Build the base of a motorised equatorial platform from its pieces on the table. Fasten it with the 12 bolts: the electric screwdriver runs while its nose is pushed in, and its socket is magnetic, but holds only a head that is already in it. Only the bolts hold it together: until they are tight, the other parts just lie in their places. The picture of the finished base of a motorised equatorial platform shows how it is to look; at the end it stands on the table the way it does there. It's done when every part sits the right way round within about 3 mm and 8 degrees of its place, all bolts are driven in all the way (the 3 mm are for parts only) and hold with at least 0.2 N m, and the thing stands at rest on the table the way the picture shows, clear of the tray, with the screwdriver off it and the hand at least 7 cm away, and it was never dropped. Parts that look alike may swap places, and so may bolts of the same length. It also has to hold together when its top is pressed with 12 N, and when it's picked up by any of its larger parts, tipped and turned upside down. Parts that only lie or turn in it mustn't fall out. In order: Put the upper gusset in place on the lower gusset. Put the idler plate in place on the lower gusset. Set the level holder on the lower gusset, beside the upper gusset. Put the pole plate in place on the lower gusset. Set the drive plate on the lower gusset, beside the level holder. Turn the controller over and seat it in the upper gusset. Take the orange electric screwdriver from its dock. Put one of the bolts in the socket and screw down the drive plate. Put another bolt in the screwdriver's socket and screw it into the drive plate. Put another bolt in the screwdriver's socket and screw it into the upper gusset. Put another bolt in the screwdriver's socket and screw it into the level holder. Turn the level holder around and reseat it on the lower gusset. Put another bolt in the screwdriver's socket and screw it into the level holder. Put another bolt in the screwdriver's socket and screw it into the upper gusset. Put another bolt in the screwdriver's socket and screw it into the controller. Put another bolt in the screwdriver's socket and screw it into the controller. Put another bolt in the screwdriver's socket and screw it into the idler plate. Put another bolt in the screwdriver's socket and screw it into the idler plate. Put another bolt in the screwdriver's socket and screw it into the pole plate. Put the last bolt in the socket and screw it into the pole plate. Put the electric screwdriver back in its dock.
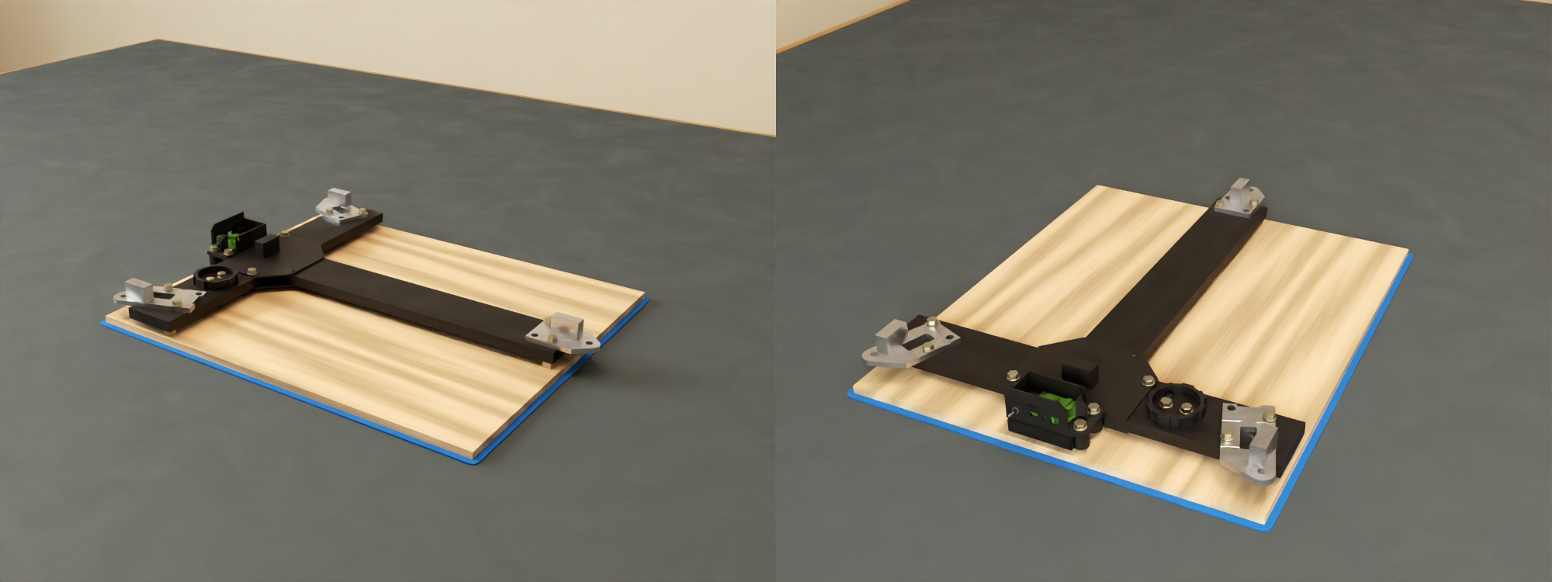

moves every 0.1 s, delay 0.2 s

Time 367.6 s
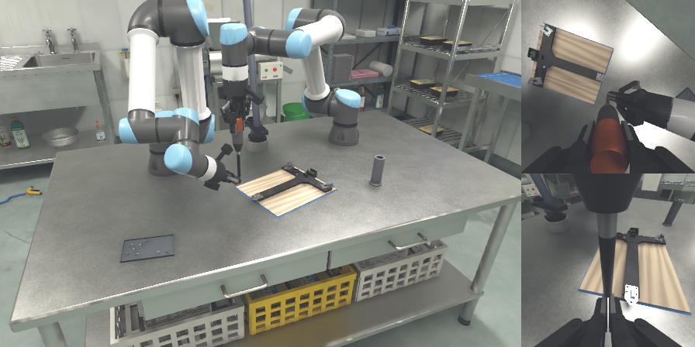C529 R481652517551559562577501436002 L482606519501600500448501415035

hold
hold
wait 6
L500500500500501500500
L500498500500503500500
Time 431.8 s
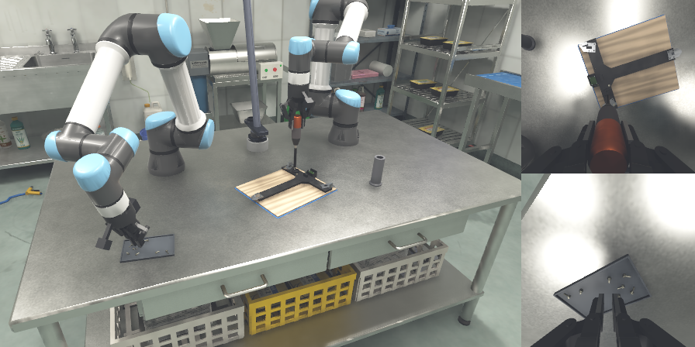C529 R415664448512595530406500535011 L534621566501600500406501465035

hold
hold
hold
hold
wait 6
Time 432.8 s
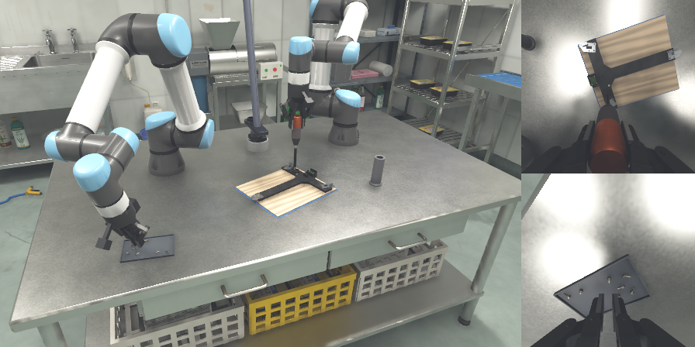C529 R415664448512595530406500535011 L534621566501600500406501465035

hold
hold
hold
hold
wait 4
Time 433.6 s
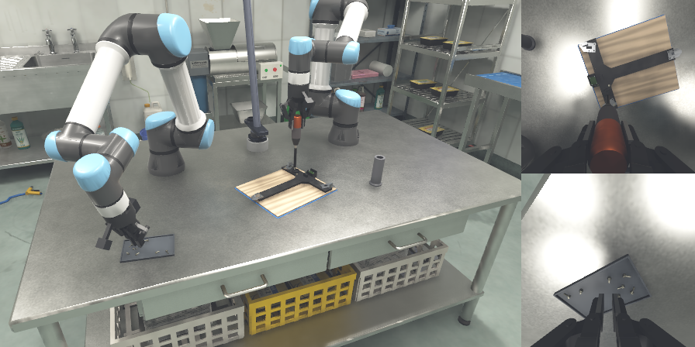C529 R415664448512595530406500535011 L534621566501600500406501465035

hold
hold
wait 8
R500503500
R499508500 L500500499
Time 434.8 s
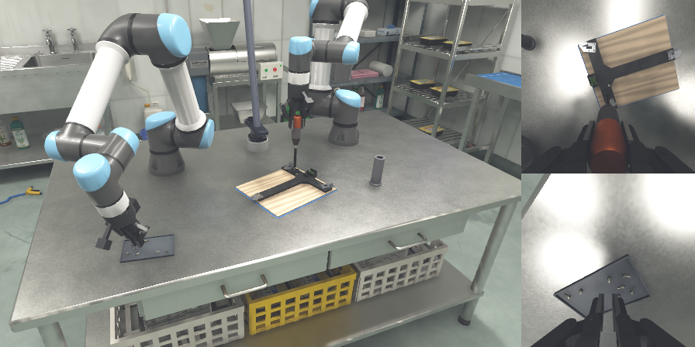C529 R415664448512595530406500535011 L534621566501600500406501465035

R499511500 L500501499
R499510500 L500501500
R500509500 L500501500
R500508500 L500502500
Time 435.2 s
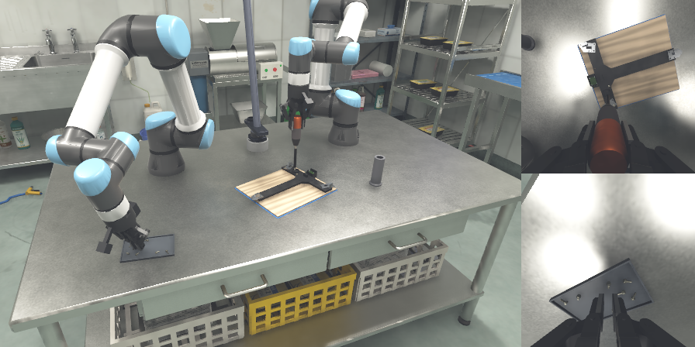C529 R414667448512595530406500535011 L534622566501600500406501465035

R500505500 L500502500
R500502500500500500497 L500501500
L500500500
L500500500
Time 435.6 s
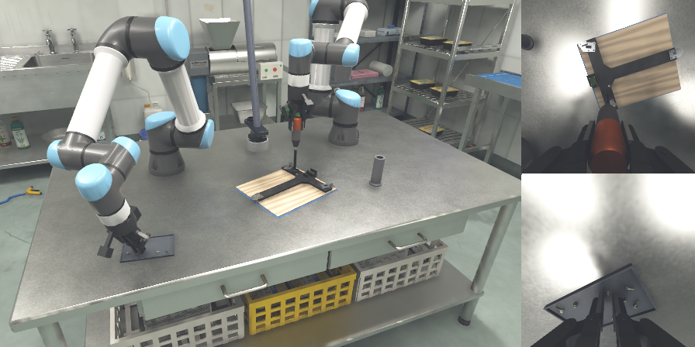C529 R414670448512595530406500535011 L534623566501600500406501465035

L500500500
R500497500500500500497 L500500500
hold
R500502500
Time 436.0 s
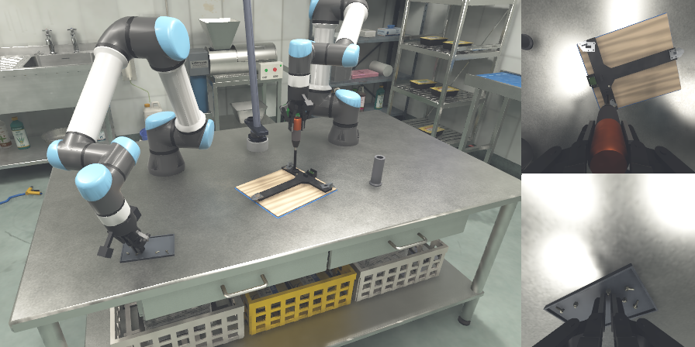C529 R414670448512595530406500535002 L534624566501600500406501465035

hold
hold
hold
hold
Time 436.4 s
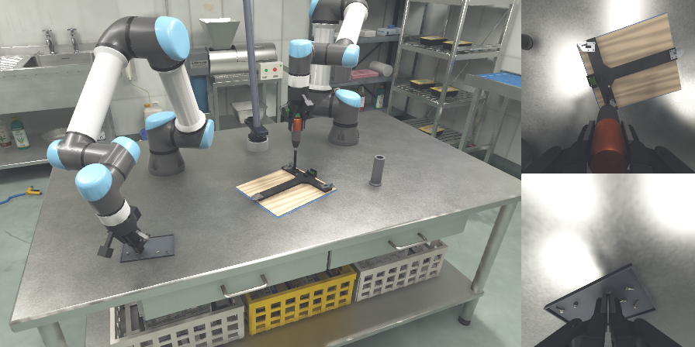C529 R414670448512595530406500535002 L534624566501600500406501465035

R500500500
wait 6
R500496500 L500500500
R500488500 L500502500
R502483502501502501500 L500504500
R506482506502507502500 L500505500
R510487510504512502500 L500504500
R512493513505516502500 L500504500
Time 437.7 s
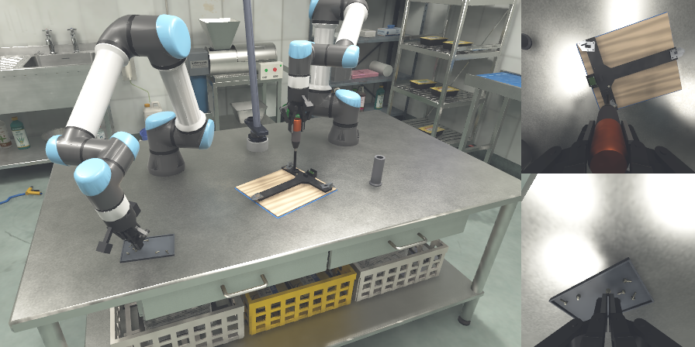C529 R415666448511594531407499536002 L534625566501600500406501465035

R513498514506517503500
R514498514506517503500
R513498513505517503500
R513498514506517503500
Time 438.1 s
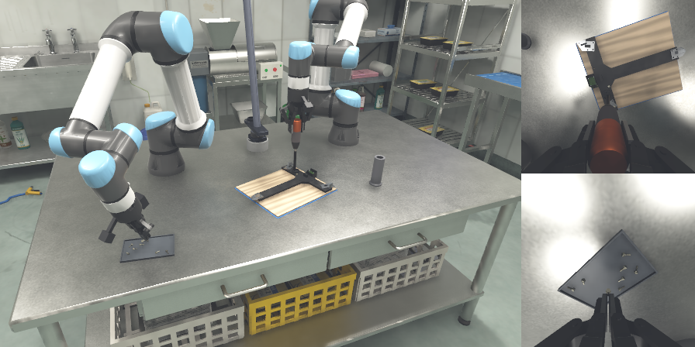C529 R420662454515593534417493556002 L534625566501600500406501465035

R513498514507517503500
R513498514506517504500
R513499514506516504500 L500504500
R514498514507516504500
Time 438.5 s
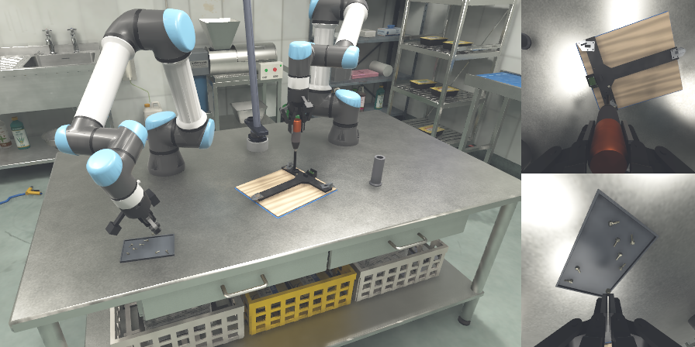C529 R425661460520590538435483574002 L534625566501600500406501465035

R513498513507517504500
R513498513507517504500
R513499514508516504500
R513498514508516504500 L501504501
